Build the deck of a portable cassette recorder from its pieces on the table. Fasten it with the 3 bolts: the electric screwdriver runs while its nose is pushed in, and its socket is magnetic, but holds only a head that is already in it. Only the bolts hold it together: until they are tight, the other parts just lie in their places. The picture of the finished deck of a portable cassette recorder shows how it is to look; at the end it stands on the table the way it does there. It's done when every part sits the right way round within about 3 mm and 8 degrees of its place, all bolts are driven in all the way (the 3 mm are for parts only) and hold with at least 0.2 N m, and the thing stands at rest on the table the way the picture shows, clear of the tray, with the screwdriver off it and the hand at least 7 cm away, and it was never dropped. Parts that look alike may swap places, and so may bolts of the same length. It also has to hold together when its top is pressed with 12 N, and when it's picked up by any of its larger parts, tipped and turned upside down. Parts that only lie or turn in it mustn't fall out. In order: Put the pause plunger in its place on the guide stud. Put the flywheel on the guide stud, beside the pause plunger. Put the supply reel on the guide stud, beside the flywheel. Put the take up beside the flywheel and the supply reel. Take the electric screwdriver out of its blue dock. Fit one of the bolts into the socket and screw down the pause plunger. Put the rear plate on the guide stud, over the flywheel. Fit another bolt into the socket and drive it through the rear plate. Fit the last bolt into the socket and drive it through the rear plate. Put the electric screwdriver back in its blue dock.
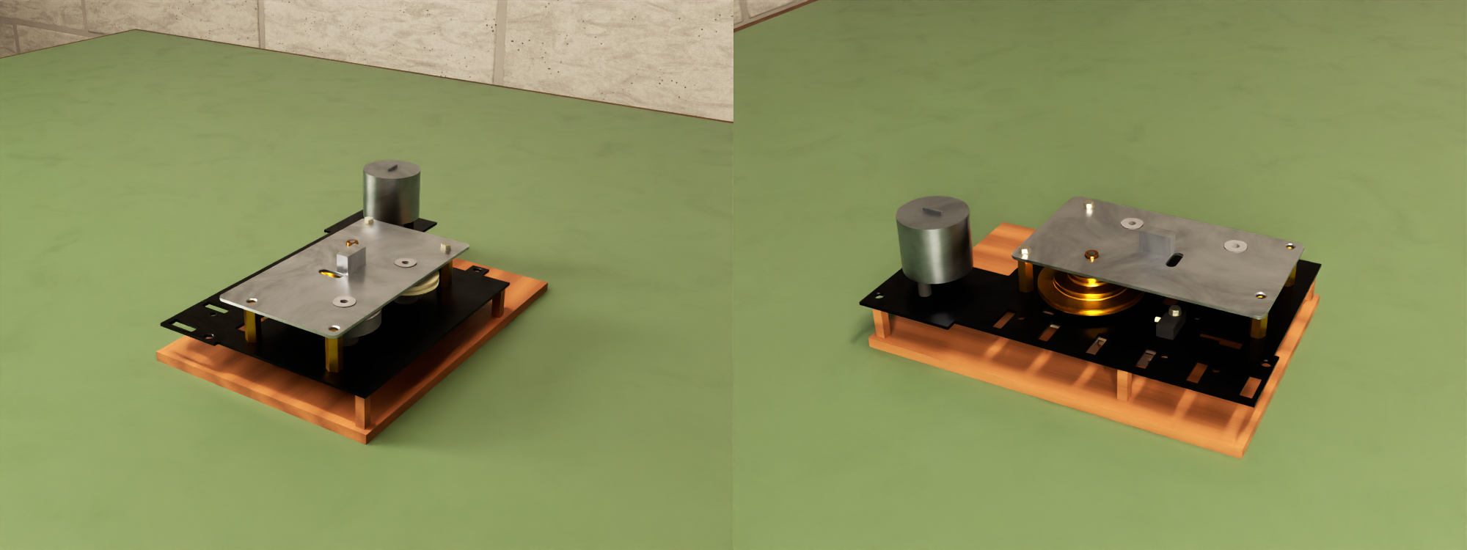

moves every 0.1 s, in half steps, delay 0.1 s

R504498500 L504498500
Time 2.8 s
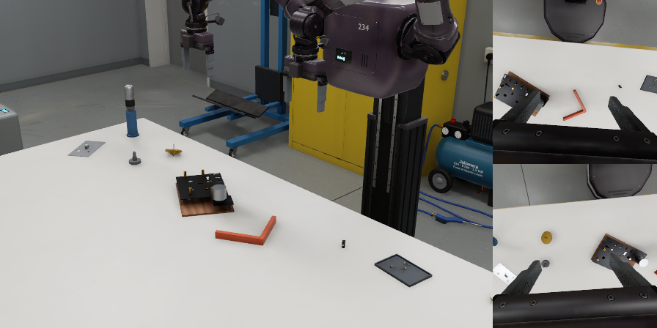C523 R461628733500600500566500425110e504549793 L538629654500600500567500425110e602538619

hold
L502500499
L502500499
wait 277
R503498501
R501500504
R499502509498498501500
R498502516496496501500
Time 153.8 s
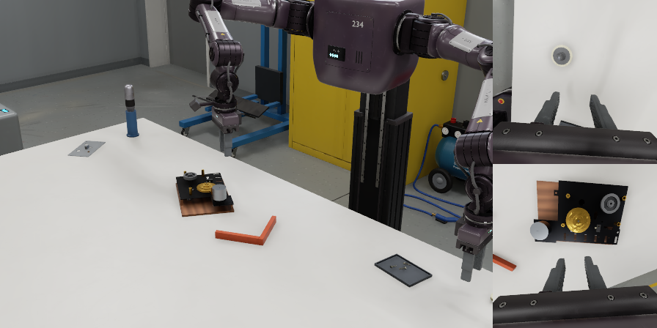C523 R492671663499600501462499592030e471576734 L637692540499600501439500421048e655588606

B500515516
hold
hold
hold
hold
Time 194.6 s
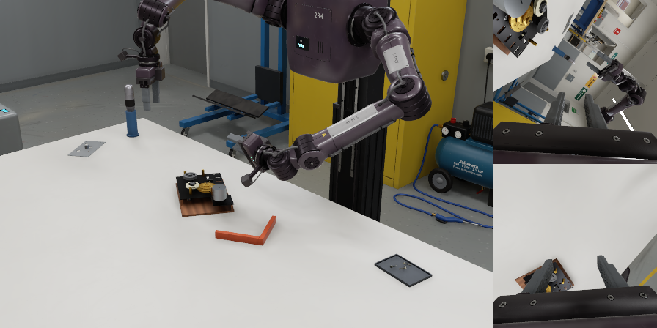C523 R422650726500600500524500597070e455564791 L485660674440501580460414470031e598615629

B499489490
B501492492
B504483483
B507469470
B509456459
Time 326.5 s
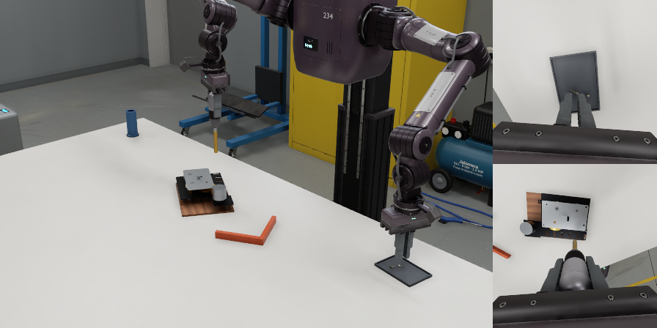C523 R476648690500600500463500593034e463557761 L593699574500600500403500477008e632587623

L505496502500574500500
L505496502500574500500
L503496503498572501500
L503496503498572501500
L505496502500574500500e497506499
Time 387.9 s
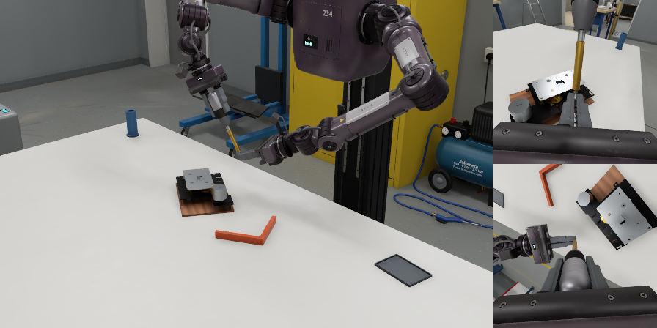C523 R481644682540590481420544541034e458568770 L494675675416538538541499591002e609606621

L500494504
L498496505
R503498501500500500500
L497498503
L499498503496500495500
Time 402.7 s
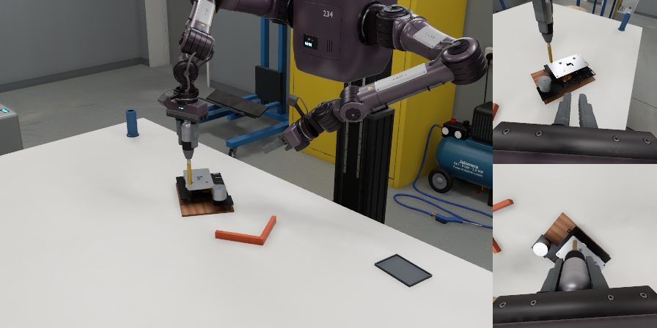C523 R458661663499600499415500553034e472567733 L512664662425556534541499591012e631591622

hold
hold
hold
hold
hold
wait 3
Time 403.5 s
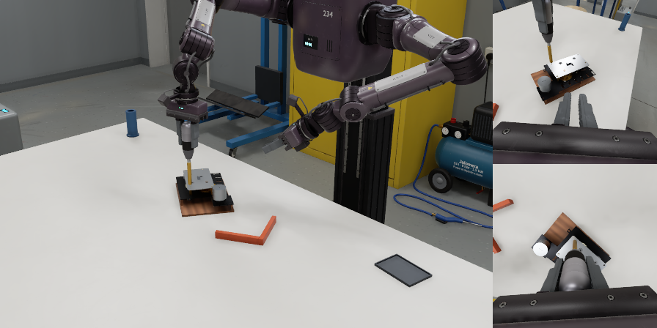C523 R458661662499600499415500553034e472567733 L512664662425556534541499591012e631591622

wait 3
R501500504
R501502504
R501502504
R501502504
hold
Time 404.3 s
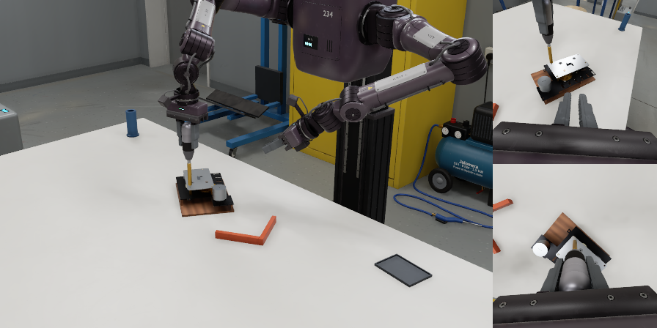C523 R458662663499600499415500553034e472568733 L512664661425556534541499591012e631591622

R501500502
hold
hold
hold
hold
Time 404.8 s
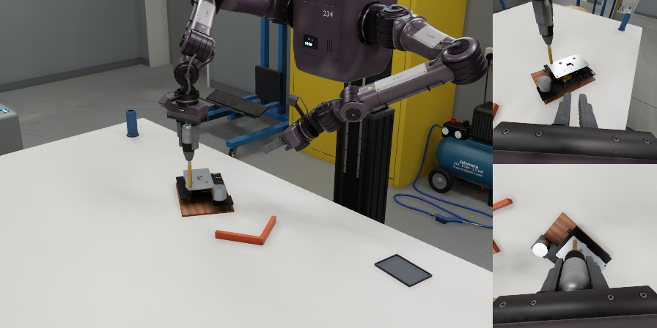C523 R458662662499600499415499553034e472568733 L513664662425556534541499591012e631591622

hold
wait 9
R500500504
R500504504
R501508502
R501510502
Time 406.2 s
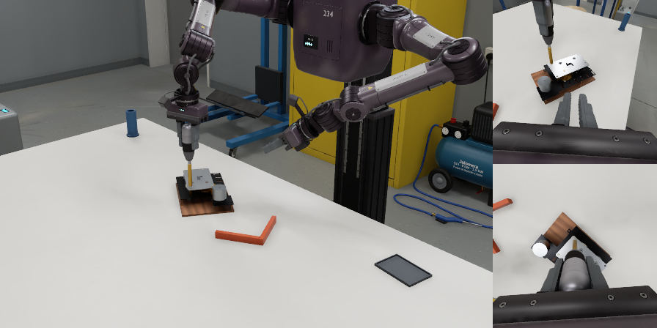C523 R458663663499600499415500553034e472568733 L513664662425556534541499591012e631591622

R501510502
R499510503
R499510503
hold
R499510503
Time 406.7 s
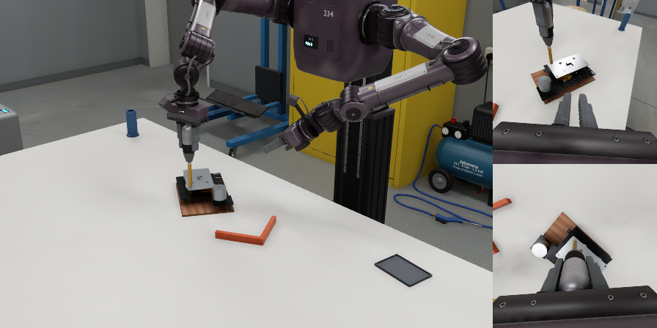C523 R458663662499600500415499553034e472569733 L513664662425556534541499591012e631591622

R499512503
hold
hold
R501512502
hold
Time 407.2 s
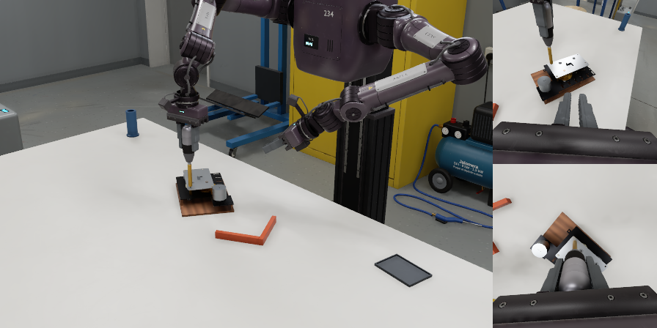C523 R458664662499600500415499553034e472569732 L513664662425556534541499591012e631591622

hold
R500512504
hold
R499512503
hold
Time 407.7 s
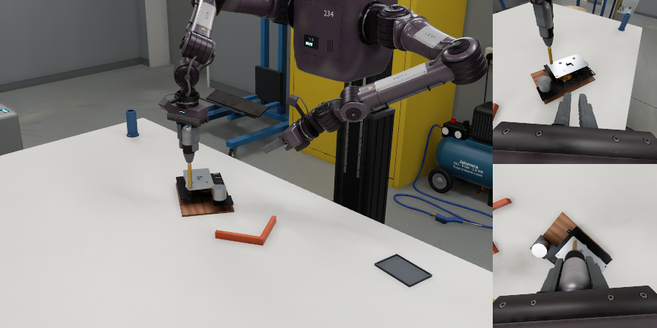C523 R458664663499600499415499553034e472569732 L513664662425556534541499591012e631591622

hold
R501514502
hold
hold
hold
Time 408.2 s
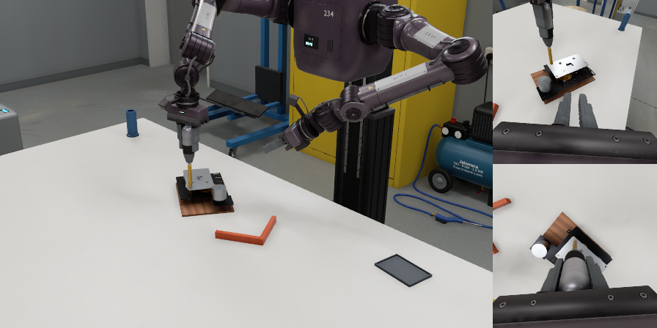C523 R458664662499600500415499553034e472569732 L513664662425556534541499591012e631591622

R499514503
hold
hold
hold
R500514504
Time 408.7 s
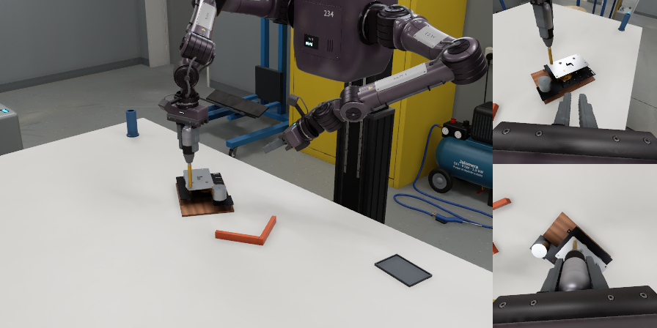C523 R458664662499600500415499553034e472569732 L513664662425556534541499591012e631591622

hold
hold
R501514502
hold
Re486554503
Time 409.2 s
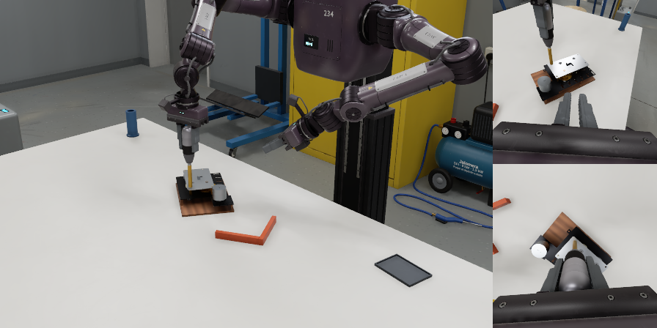C523 R458664662499600500415499553034e472569732 L513664662425556534541499591012e631591622

hold
hold
hold
hold
hold
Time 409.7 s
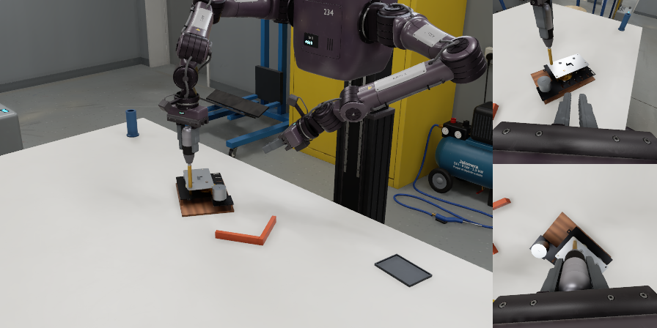C523 R458665662499600500415499553034e470575733 L513664662425556534541499591012e630590622

hold
R499514503
hold
hold
hold
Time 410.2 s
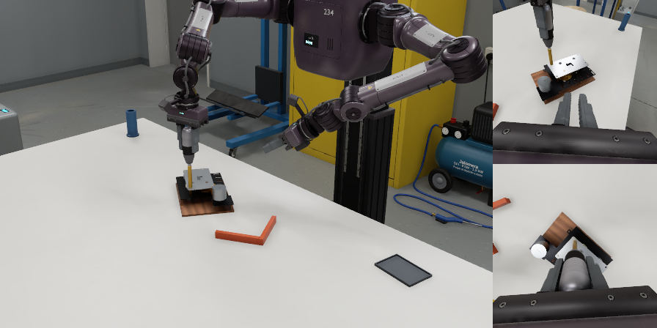C523 R458665662499600500415499552035e470575733 L513664662425556534541499591012e630590622

hold
hold
hold
hold
Re498520501
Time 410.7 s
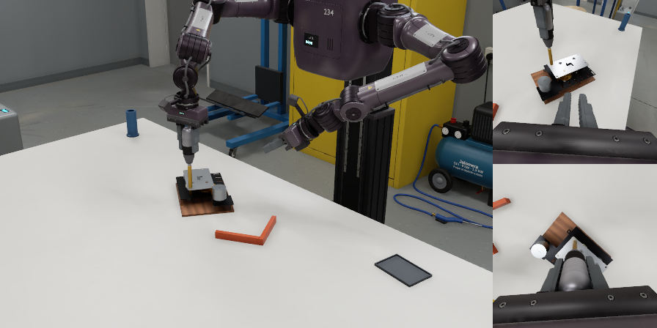C523 R458665662499600500415499553035e470575733 L513664662425556534541499591012e630590622

hold
hold
hold
hold
hold
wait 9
